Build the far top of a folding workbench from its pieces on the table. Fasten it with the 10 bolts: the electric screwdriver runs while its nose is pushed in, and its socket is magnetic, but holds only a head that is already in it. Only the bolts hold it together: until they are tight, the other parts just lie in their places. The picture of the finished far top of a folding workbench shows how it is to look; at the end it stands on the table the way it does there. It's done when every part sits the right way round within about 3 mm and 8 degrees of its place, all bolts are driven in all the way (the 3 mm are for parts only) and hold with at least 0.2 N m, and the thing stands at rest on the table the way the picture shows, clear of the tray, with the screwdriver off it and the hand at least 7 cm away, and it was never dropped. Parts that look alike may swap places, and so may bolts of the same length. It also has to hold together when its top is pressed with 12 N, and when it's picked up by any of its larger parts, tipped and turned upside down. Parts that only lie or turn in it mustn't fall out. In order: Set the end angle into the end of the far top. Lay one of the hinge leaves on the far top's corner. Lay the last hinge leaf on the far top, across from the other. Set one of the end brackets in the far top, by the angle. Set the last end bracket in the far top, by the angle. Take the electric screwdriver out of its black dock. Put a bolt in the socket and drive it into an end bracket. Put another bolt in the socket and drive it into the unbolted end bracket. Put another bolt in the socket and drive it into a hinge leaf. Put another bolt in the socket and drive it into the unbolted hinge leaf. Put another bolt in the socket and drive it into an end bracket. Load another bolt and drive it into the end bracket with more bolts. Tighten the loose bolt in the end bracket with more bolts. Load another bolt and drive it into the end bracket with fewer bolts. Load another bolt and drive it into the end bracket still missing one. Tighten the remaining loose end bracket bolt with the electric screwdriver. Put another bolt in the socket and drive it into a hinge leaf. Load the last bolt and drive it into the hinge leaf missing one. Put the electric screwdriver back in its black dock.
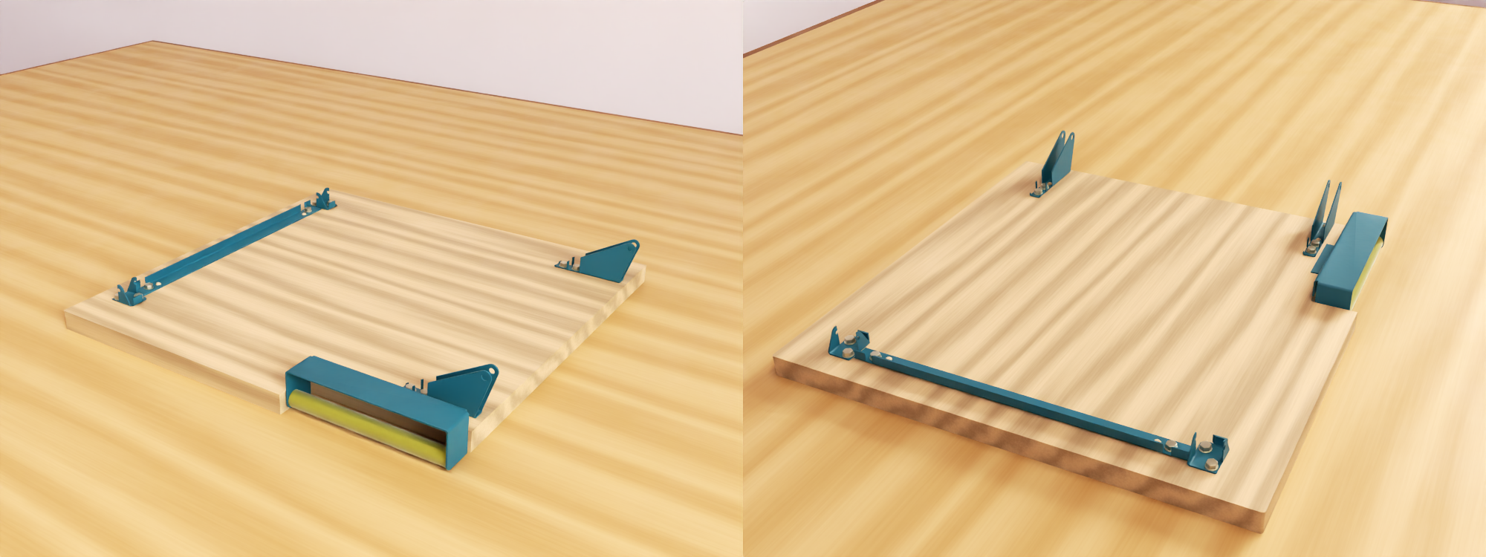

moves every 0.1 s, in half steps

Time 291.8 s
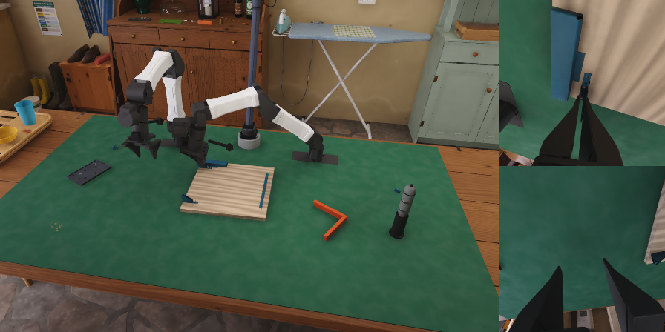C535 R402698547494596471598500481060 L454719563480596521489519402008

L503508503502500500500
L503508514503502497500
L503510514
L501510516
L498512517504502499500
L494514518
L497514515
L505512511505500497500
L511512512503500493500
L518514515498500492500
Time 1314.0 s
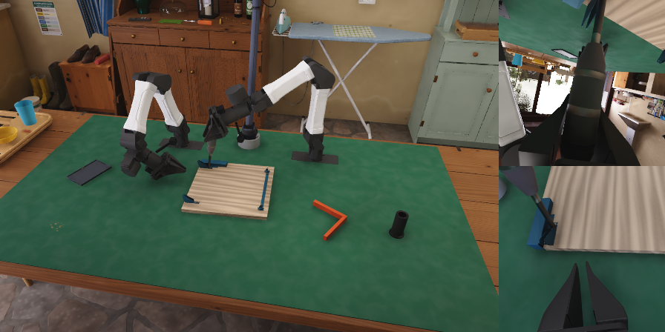C535 R436716552571571504508498400012 L456688561411540480525507403035

L498492502
L494488501499500504500
L491480496500500508500
L487474495498500509500
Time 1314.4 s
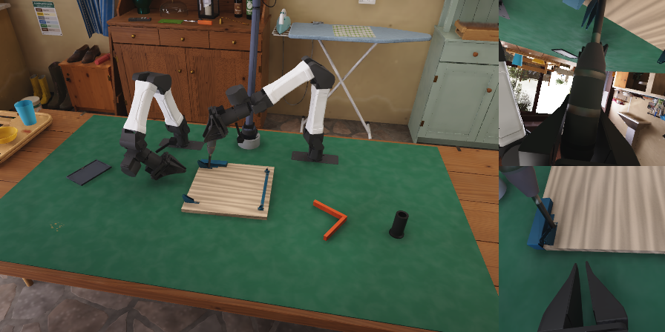C535 R436716552571571504508498400012 L456689561410540480525507403035

hold
hold
L489472496498500511500
hold
L487472499
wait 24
R500500498499500504500 L485474497498500509500
R512498497500500508500 L481480498496498501500
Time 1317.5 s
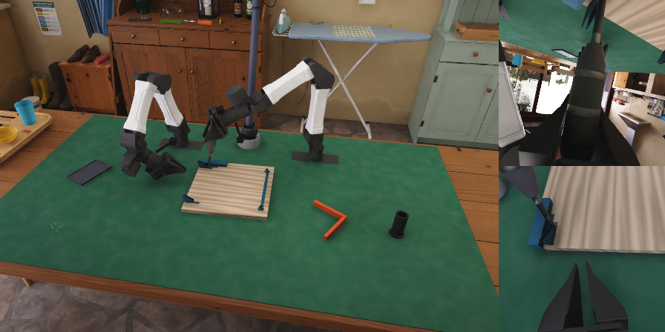C535 R436716552570571504508498400012 L455689561411540480524507403035

R529496494499500513500 L476486495496498493500
R555490488499498523500 L470486494497498488500
R570486483496498529500 L470488494497498488500
R569490481495500532500 L472488496496498491500
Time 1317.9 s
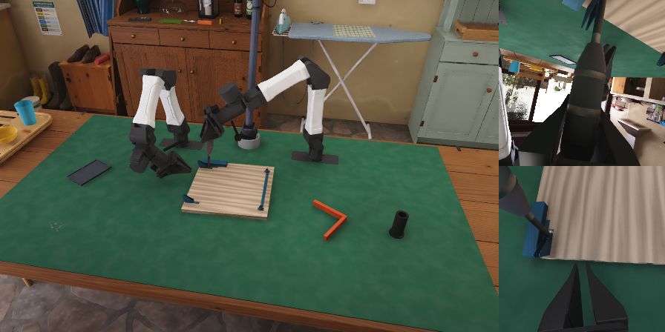C535 R444715549562578504509498400012 L453689561415548480526505404035

R560502483494502528500 L481492498496500493500
R541522491498502519500 L496510499498500490500
R524534497501500512500 L515534501500500484500
R511534502501500506500 L534568505504500471500
